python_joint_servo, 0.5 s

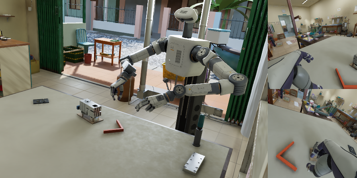R joints 57 27 -74 100 26 -71 80, 587 -16 172, 6 23 -97, 100 -5 5, 9, tips 15 30 124, 15 65 125, 6 44 74, -10 40 66, -21 39 59. L joints 36 74 -54 110 39 -22 74, 574 296 229, 31 -50 -81, -95 -16 -26, 84, tips 15 2 124, 23 -97 125, 6 -96 126, -10 -40 66, -22 -39 59. Torso joints 760. Base. Camera 1280 1290 778, -50 -80 -34, -86 51 9
right.servo_j([0.997, 0.467, -1.293, 1.748, 0.459, -1.235, 1.390])
right.gripper.move(0.009)
right.move_thumb(0.015, 0.030, 0.124)
right.move_index(0.015, 0.065, 0.125)
right.move_middle(0.006, 0.044, 0.074)
right.move_ring(-0.010, 0.040, 0.066)
right.move_little(-0.021, 0.039, 0.059)
left.servo_j([0.622, 1.292, -0.943, 1.926, 0.678, -0.377, 1.299])
left.gripper.move(0.084)
left.move_thumb(0.015, 0.002, 0.124)
left.move_index(0.023, -0.097, 0.125)
left.move_middle(0.006, -0.096, 0.126)
left.move_ring(-0.010, -0.040, 0.066)
left.move_little(-0.022, -0.039, 0.059)
torso.move(0.760)
base.move(0.000, 0.000, 0.000)

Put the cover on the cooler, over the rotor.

right.move_ring(-0.010, 0.040, 0.065)
left.servo_j([0.895, 1.395, -1.237, 1.827, 1.534, -0.322, 0.256])
left.gripper.move(0.072)
left.move_thumb(0.015, 0.001, 0.124)
left.move_index(0.023, -0.094, 0.125)
left.move_middle(0.007, -0.094, 0.125)
left.move_little(-0.021, -0.039, 0.060)
